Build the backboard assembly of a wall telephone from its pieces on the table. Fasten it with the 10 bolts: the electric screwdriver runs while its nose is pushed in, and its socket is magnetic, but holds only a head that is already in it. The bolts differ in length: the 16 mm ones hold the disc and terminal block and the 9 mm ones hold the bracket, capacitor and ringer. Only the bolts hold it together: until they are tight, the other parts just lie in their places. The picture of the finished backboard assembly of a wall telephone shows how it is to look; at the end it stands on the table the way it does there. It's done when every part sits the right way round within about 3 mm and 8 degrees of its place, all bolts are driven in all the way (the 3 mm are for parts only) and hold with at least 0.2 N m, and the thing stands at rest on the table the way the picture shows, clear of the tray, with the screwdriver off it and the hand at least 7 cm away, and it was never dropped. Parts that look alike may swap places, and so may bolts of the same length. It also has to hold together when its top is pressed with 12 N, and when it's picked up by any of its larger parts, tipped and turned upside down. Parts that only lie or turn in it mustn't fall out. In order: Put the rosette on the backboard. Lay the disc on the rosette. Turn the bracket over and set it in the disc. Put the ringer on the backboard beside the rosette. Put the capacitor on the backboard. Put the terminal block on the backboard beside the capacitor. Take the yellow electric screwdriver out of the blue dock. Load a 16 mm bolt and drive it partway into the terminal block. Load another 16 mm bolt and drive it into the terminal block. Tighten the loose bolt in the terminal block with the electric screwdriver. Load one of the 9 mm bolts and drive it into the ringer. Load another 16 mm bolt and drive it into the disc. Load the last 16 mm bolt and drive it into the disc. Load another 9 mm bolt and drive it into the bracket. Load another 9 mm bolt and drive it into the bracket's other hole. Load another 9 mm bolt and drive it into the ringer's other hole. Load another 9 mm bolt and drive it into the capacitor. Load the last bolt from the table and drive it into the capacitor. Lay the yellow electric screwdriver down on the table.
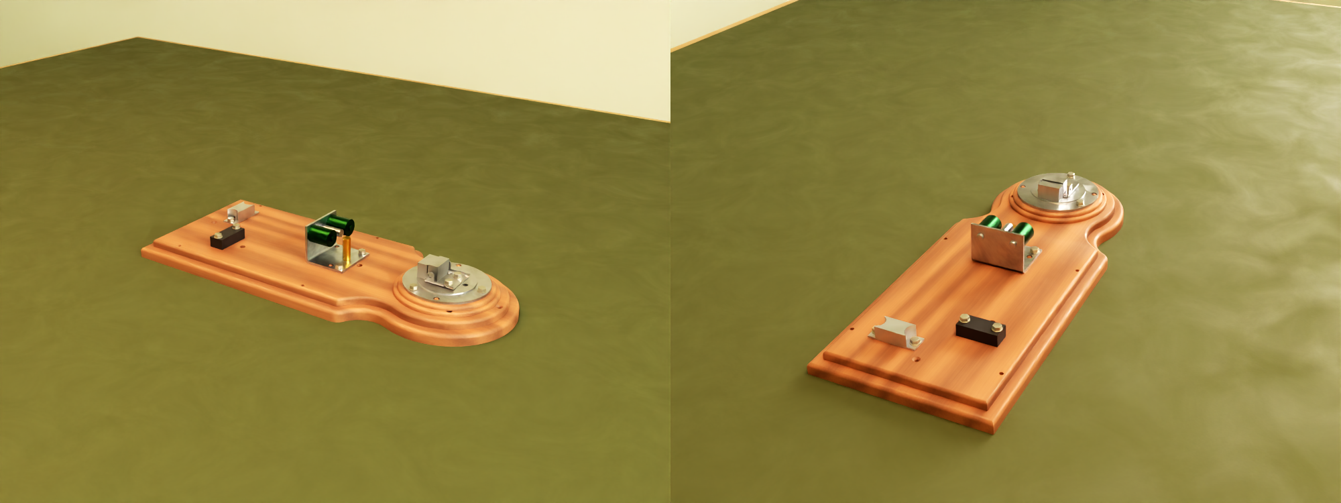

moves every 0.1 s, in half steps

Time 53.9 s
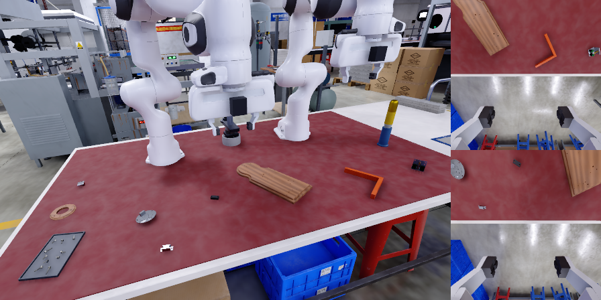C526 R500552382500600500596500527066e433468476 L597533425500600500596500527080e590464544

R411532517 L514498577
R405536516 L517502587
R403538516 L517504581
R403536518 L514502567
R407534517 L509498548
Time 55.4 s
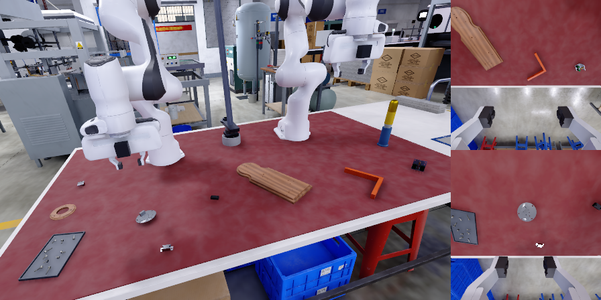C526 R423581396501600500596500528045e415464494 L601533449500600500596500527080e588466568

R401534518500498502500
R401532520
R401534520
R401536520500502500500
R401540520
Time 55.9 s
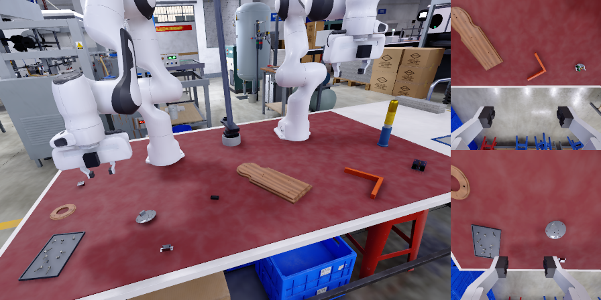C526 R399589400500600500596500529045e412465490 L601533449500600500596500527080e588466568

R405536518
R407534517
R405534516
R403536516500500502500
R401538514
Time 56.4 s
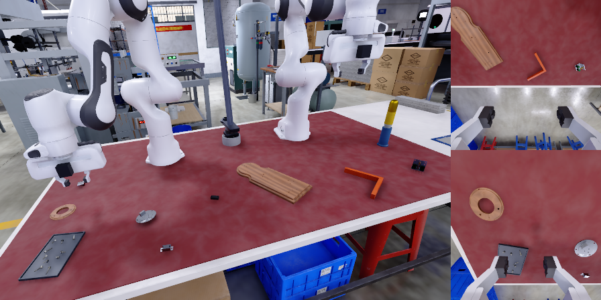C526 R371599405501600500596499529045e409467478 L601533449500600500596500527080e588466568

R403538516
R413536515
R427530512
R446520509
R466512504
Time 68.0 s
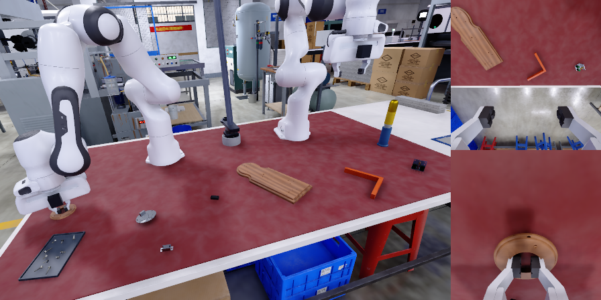C526 R348629408500600500582500557012e395485449 L601533449500600500596500527080e588466568

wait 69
R500496500
R500488500
R500476500
R504464500
R518456497500494500500
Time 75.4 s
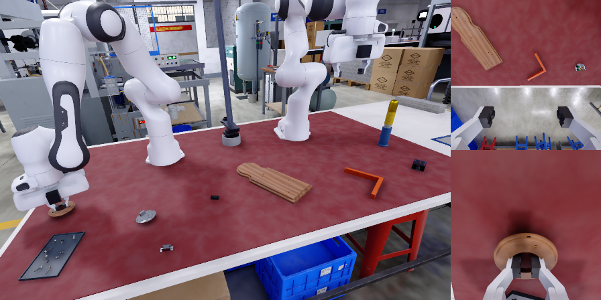C526 R348625408500600500582500557012e397482452 L601533449500600500596500527080e588466568

R536454494500488500500
R561460488500480500500
R587470483502474500500
R603478480502468500500
R605482480500464500500
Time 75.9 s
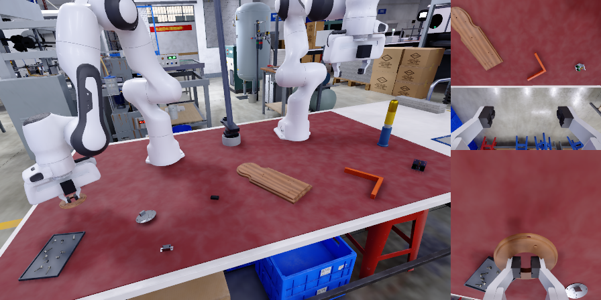C526 R364615405500600500572500570012e407474461 L601533449500600500596500527080e588466568

R603484480500464498500
R601486482500466498500
R601488484500468500500
R603486486500466500500
R605486488500464498500
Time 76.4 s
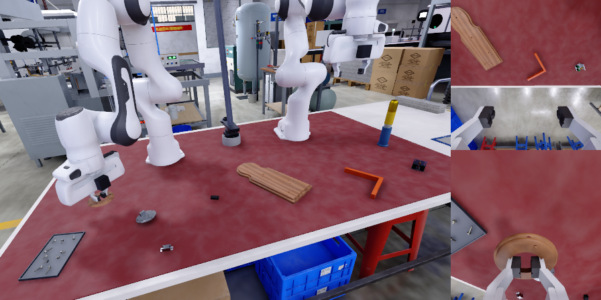C526 R394611400499600500543500590013e414470467 L601533449500600500596500527080e588466568

R604484494500464498500
R606488498500464500500
R606488498500464500500
R602490504502464498500
R595490509500466498500
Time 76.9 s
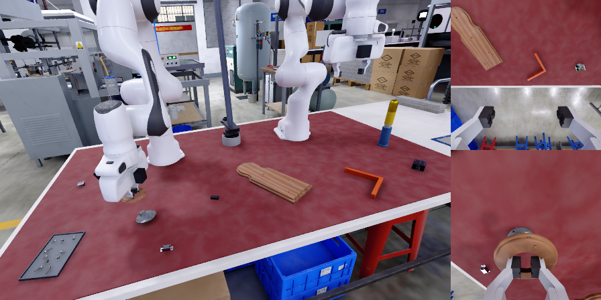C526 R419608399499600500515500599013e420468472 L601533449500600500596500527080e588466568

R593494515500466500500
R595496521500466500500
R598498524500464498500
R596498529500464498500
R594500535500464500500
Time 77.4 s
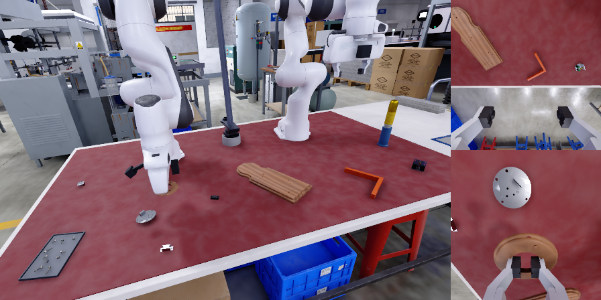C526 R447607405500600500479500598013e425468475 L601533449500600500596500527080e588466568

R593500541500464500500
R587502545500466498500
R579504546500466498500
R577504550502466500500
R581504555502466500500
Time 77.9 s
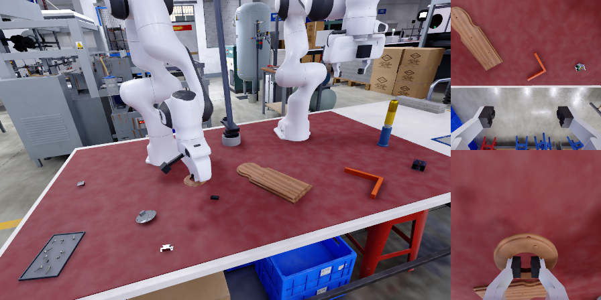C526 R469607417500600500449500586013e431468477 L601533449500600500596500527080e588466568

R584504561500466500500
R582506567500464498500
R580506569500464498500
R582508571500464500500
R580508571500464500500
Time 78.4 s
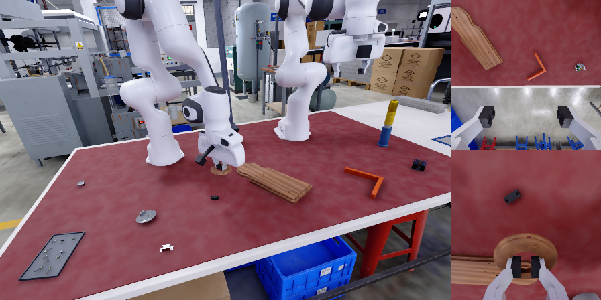C526 R491609435500600499424500565013e437468479 L601533449500600500596500527080e588466568

R576510574502466500500
R574512574502468498500
R577514578502466498500e540512500
R570518574500468500500
R560524563500472500500
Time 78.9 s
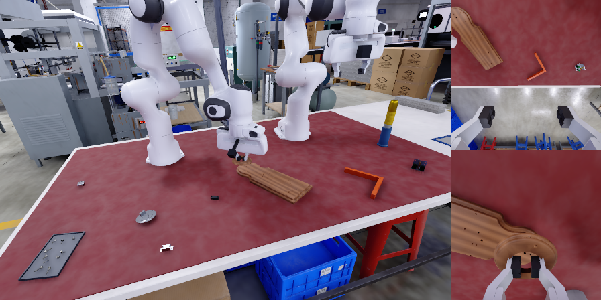C526 R509611453500600500409500541013e446471479 L601533449500600500596500527080e588466568

R541532546500480498500
R524536527500488498500
R509534512
R502526504
R500516500
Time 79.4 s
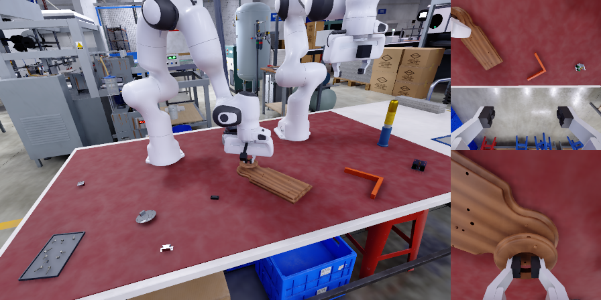C526 R517620462500600499404500529013e455476475 L601533449500600500596500527080e588466568

R500510500
hold
R500502500
hold
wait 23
R500502500
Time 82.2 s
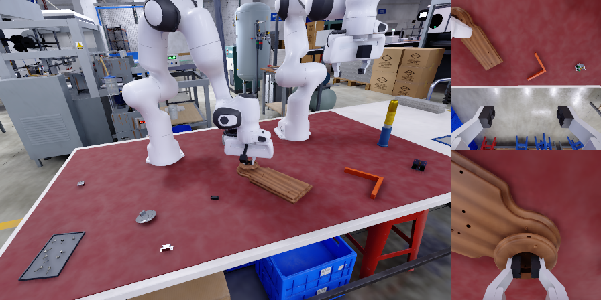C526 R517622462500600499404500529013e456477475 L601533449500600500596500527080e588466568

R500504500
R502508500
R502508498500498500500
R502510498
R502508498
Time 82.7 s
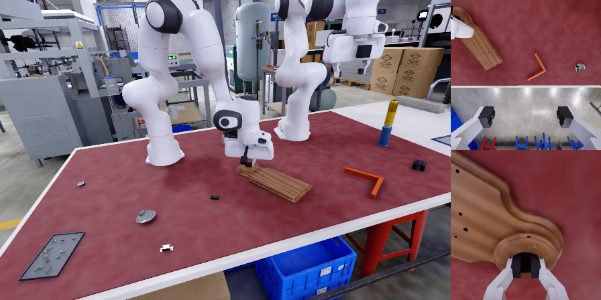C526 R517623462500600499404500528013e458479474 L601533449500600500596500527080e588466568

R500508498500500502500
R500506498
R500504500
R500502500
R500502500
hold
R500502500
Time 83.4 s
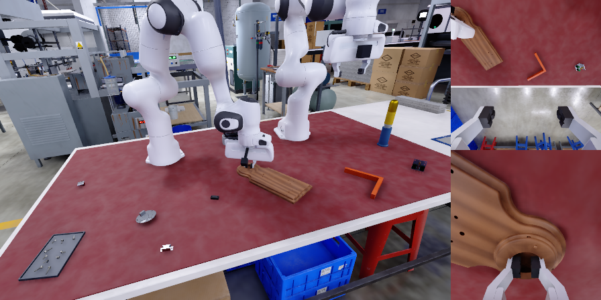C526 R518625461499600500404499528013e459480473 L601533449500600500596500527080e588466568

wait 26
R500502500500500500494
hold
hold
hold
R500498500
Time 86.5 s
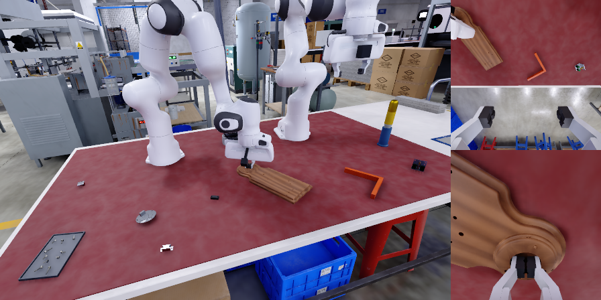C526 R517625461499600500404499528003e459480473 L601533449500600500596500527080e588466568

R500496500
R500488500
R500478500
R500468500
R500464500
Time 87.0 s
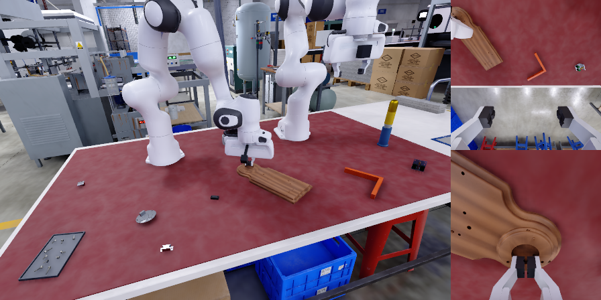C526 R517621461499600499404500528003e456477475 L601533449500600500596500527080e588466568

R502466500
R502472500
R500482500
R500492500
hold
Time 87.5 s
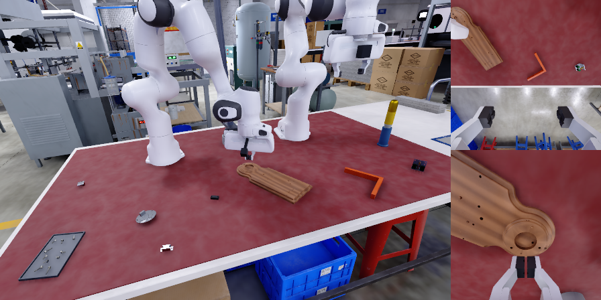C526 R518615461499600500404499528003e451474477 L601533449500600500596500527080e588466568

hold
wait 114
R496498494500504500500
R487498487500508500500
R474496469500518500540
R459496450500528500540
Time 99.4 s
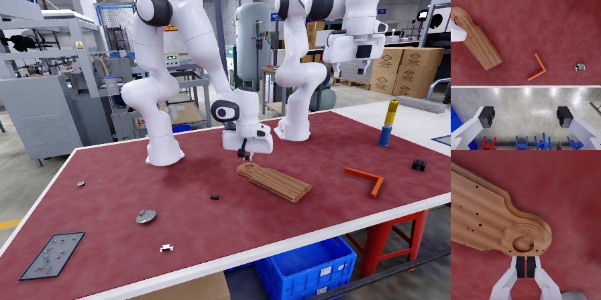C526 R515614458499600499406499534003e449473477 L601533449500600500596500527080e588466568

R444496433500538500540
R432496428500544500540
R428494426500548500540
R425494424500550500531
R423494424500550500500
